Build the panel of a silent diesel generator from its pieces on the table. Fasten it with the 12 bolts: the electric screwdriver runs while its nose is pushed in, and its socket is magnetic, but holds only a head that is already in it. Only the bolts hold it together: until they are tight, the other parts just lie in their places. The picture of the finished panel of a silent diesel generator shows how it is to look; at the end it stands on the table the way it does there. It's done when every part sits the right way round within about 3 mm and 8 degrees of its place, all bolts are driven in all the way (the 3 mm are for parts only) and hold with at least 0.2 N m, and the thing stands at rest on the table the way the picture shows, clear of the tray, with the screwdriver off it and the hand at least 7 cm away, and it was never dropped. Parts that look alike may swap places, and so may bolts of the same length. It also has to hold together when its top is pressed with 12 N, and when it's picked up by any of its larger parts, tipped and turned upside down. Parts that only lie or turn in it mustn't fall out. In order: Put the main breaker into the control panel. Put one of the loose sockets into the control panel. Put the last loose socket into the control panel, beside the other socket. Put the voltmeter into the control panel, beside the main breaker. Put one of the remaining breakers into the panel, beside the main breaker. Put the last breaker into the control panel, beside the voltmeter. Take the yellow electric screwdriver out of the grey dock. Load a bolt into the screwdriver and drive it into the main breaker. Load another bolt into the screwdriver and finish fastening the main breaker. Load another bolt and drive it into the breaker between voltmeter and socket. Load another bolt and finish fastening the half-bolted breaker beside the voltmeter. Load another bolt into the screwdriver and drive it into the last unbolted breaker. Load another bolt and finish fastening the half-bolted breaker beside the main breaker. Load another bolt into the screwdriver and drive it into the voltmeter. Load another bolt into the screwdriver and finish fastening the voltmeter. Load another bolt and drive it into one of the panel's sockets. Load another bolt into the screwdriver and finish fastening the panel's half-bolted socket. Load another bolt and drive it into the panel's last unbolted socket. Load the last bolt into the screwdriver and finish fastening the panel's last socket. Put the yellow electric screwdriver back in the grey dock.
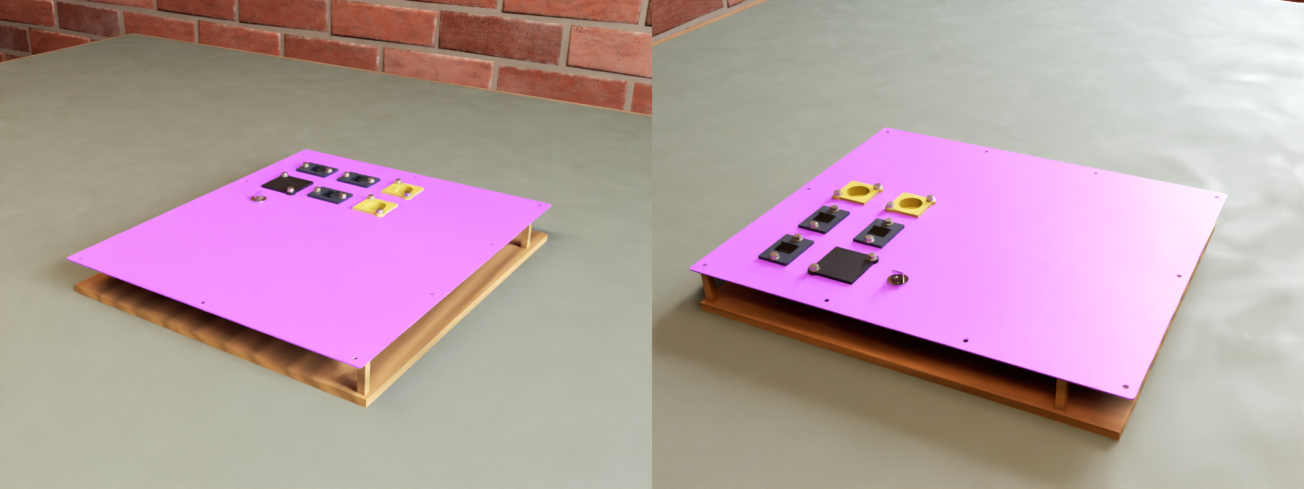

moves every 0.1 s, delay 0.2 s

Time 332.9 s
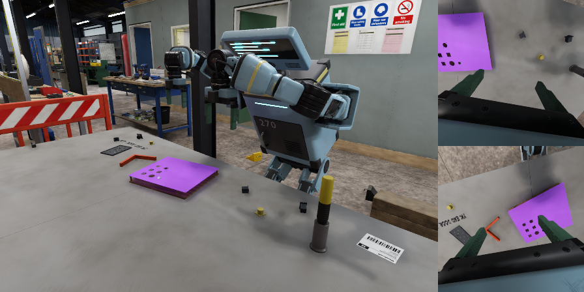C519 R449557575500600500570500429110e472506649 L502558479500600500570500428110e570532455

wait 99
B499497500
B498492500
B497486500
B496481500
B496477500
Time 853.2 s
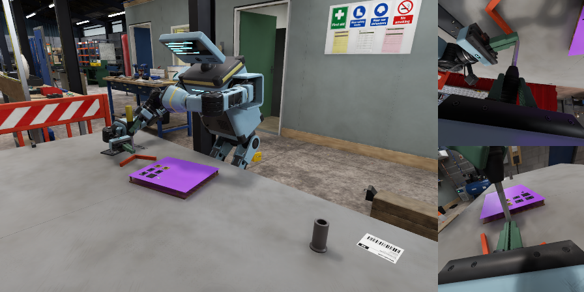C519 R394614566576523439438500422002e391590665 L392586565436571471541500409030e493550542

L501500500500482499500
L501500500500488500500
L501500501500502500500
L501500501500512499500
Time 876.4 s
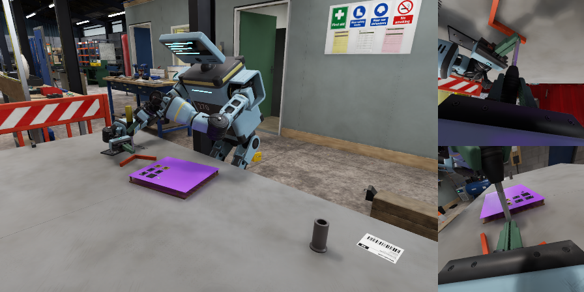C519 R394614566576523439438500422002e391591665 L392586566429571501499500400030e499576545

L500500501501518500500
L501500501501518500500
L501499502500518501500
L500499502500518500500
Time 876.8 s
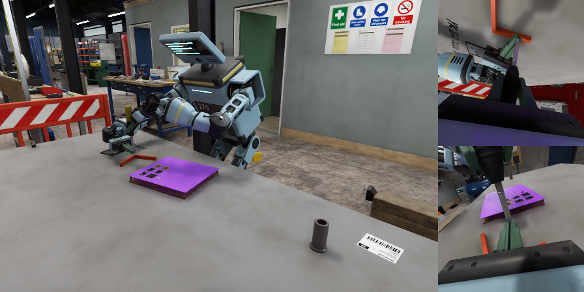C519 R394614566576523439438500422002e391591665 L392586566432571521471500404030e500575544

L500500502500517500500
L501500502500517500500
L501500501501512500500
L500499500501498500500
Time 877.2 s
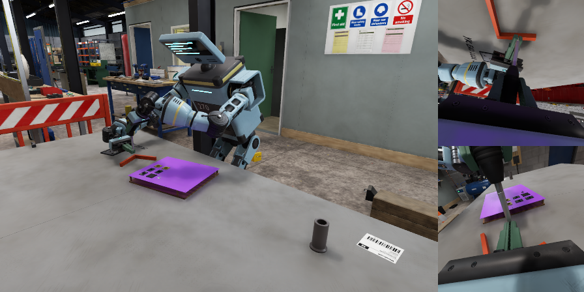C519 R394614566576523439438500422002e391591665 L392586567440571538446500416030e498573544

L500500500500488500500
L500499500500487501500
L500499500501491500500
L499500500501496500500
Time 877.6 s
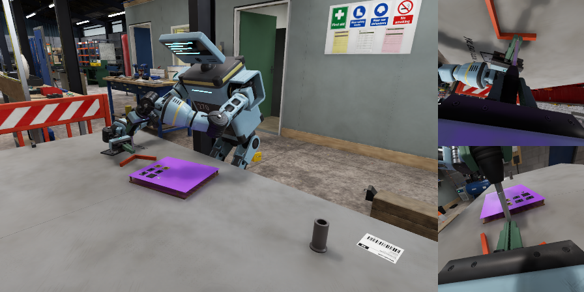C519 R394614566576523439438500422002e391591665 L392586567439571535450500413030e498573544

L500500500
hold
hold
Le488530522
hold
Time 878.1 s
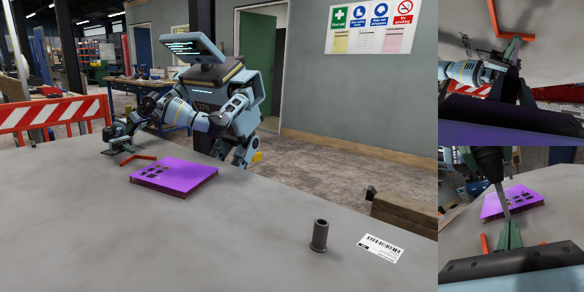C519 R394614566576523439438500422002e391591665 L392586567437571532455500411030e499574544

hold
hold
hold
hold
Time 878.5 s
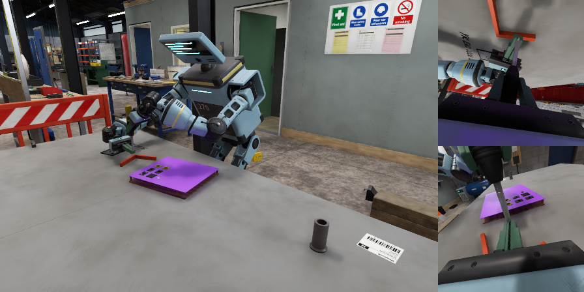C519 R394614566576523439438500422002e391591665 L392586567437570532455500411030e496581550

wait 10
L500499500500499500500
L500499500500496500500
L500500500500493500500
L499500499500490500500
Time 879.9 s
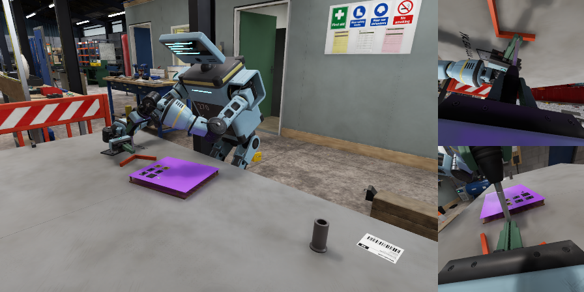C519 R394614566576523439438500422002e391591665 L392586567437571532455500411030e496581550

L499500498500487500500
L500500498500485500500
L501499498500483500500
L501499499500482500500
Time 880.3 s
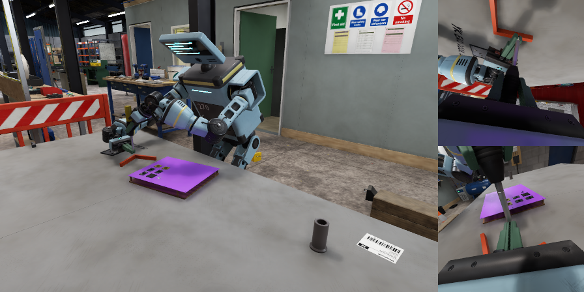C519 R394614566576523439438500422002e391591665 L391586566433571522469500405030e497583550

L500500500500482500500
L500500500500482500500
L500500499500482500500
L500499499500482500500
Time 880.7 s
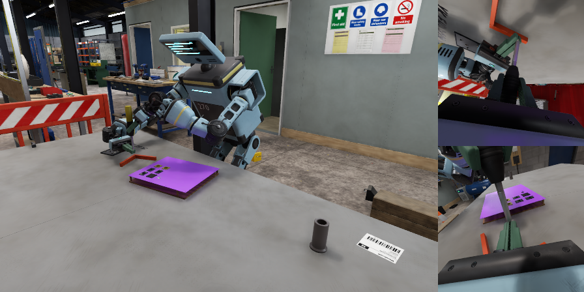C519 R394614566576523439438500422002e391591665 L392586565429571503496500400030e497585551

L500500499500482500500
L500500499500482500500
L500500499500483500500
L501499499500483501500
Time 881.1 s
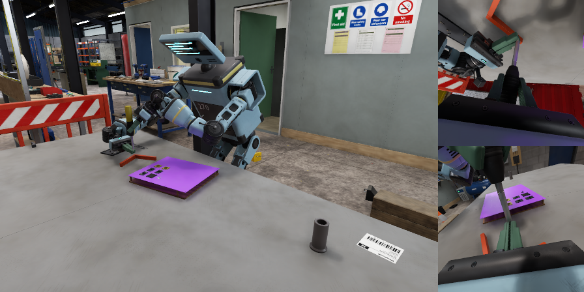C519 R394614566576523439438500422002e391591665 L392586565431571485521500402030e493586555

L501499499500482501500
L501499499500482500500
L500499499500482500500
L501500499500482500500
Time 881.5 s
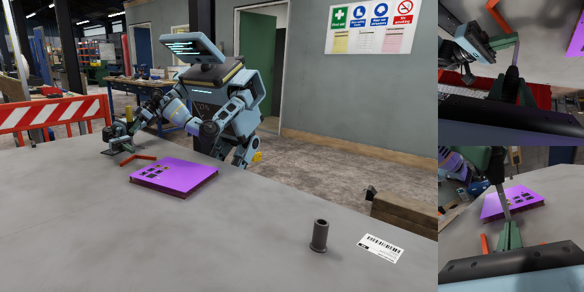C519 R394613566576523439438500422001e391591665 L392586564438570465550500413030e488586559

L501500500500487501500
L500500500500501501500
L500500501500512500500
L500500501500513500500
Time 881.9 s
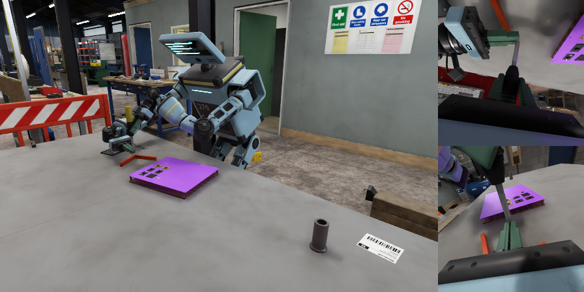C519 R394614566576523439438500422001e391591665 L392586564449570450570500428030e482585565

L500500501500510500500
hold
hold
hold
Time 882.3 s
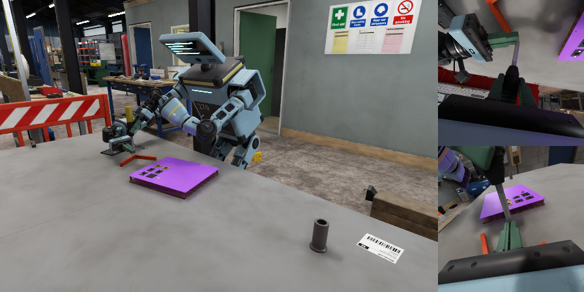C519 R394614566576523439438500422001e391591665 L392587564443570458559500419030e486587562

L500500500
Le494523529
hold
hold
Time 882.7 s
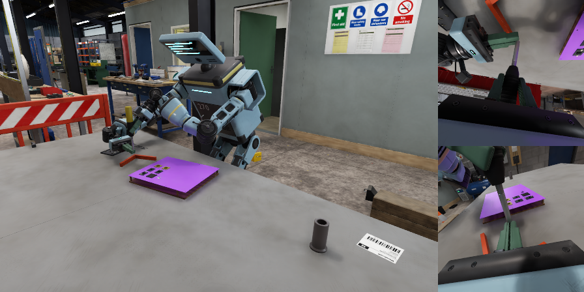C519 R394614566576523439438500422001e391591665 L392587564441570460556500417030e486587562

hold
hold
hold
hold
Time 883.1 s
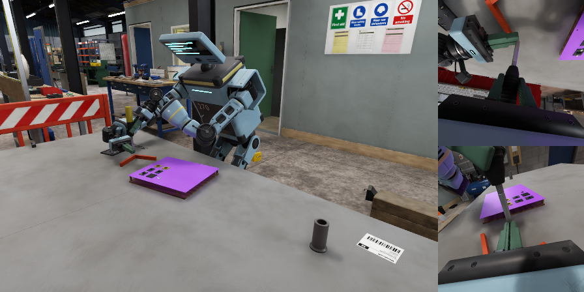C519 R394614566576523439438500422001e391591665 L392587564442571460556500417030e485592569

hold
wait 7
R500500500500500500514
R500500500500500500509
hold
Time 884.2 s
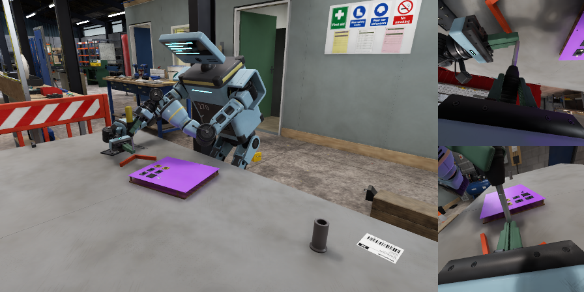C519 R394614566576523439438500422001e391591665 L392587564442571460556500417030e485592569

hold
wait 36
R499500501
R497499503 L500497500
R493497506 L501495499500501500500
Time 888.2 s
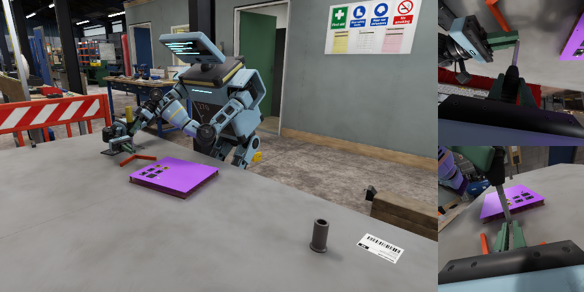C519 R394614566576523439438500422010e391591665 L392587564442571460556500417030e485593569

R488496510 L504494496500502500500
R485495513502500500500 L509495490500503500500
R483495515507501498500 L515497483500506500500
R483497515513503496500 L521500477500509501500
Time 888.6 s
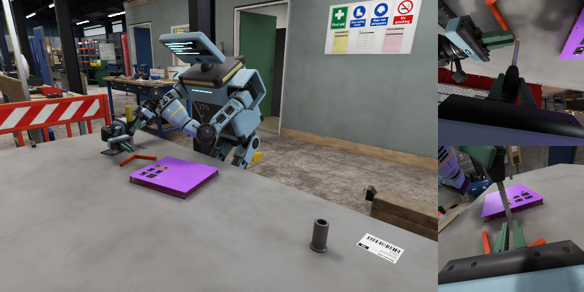C519 R390613568576523439438500422010e389590667 L393585563441571461555500417030e485592568

R485499513519504495500 L526502472500511501500
R487500512524506494500 L529503467500512500500
R488502511528508493500 L529504466500513500500
R489503511530509492500 L529504466500513500500
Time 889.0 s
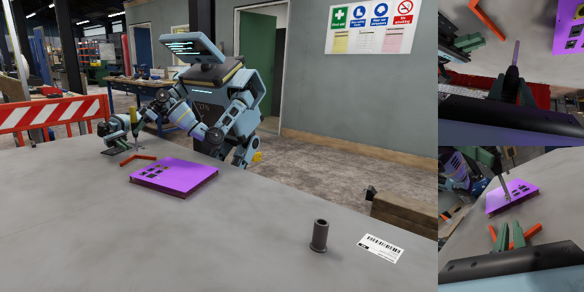C519 R383611575575531442435518426010e385587670 L401585554436570469544500410030e496595560

R490503510530511493500 L529503466500512500500
R489503510530513494500 L530503466500512500500
R489502511529514494500 L530504467500513500500
R490503511529515495503 L528505470500512501500
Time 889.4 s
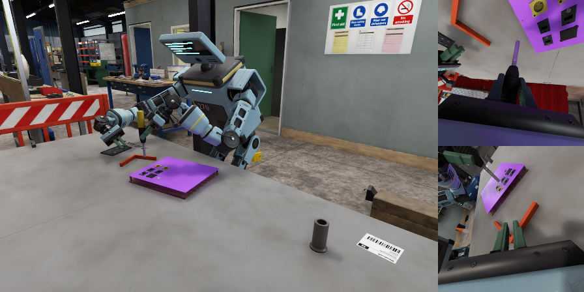C519 R378613579571547448430553452010e381581672 L414587539431570482526500403030e513596551

R489503511528517496500 L525506473500510501500
R489502510527519496495 L520507479499508500500
R489502510526520497500 L514507485499505500500
R489502510525521498500 L508506492500503500500
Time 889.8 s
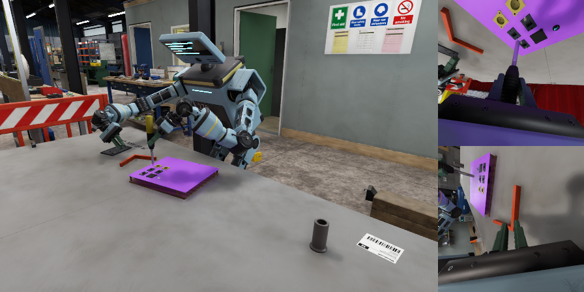C519 R374614584566561456429570491013e378575674 L425589526429570494509501400030e527595546

R488503510525522498500 L503506496
R488502509524523499500 L500504499
R489502510523525499500
R489501510521526500500
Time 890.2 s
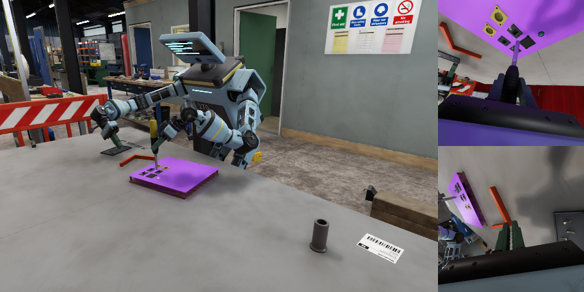C519 R369615588555576465439565546006e375570675 L431593521428570499502500400030e531595545

R489502510520526501500
R489502510519527501500
R489501510518528502500
R488500510517528502500
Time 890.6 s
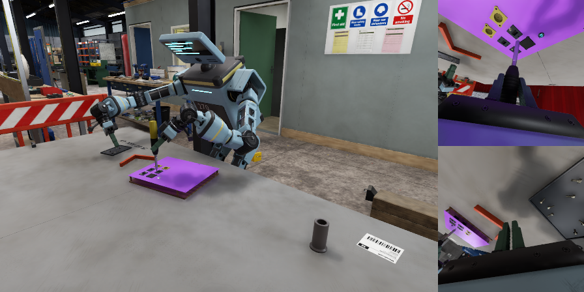C519 R364615593542587473465543583006e373566677 L430593521428570499502500400030e531595546

R489501509516529503500
R488501509515530504500
R489501510513530504500
R488501511512531504500
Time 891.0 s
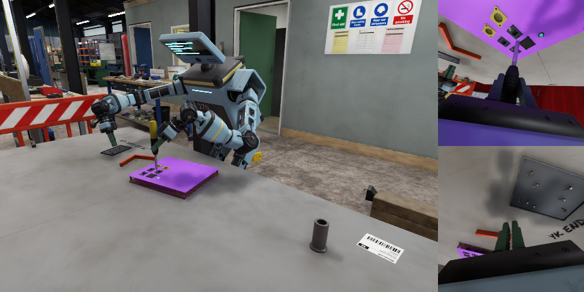C519 R358616597529594481505518598006e372563678 L430593521428570499502500400030e531595546

R489501510511531505500
R490501510510530506500
R489500510509531506500
R489501509508530506500
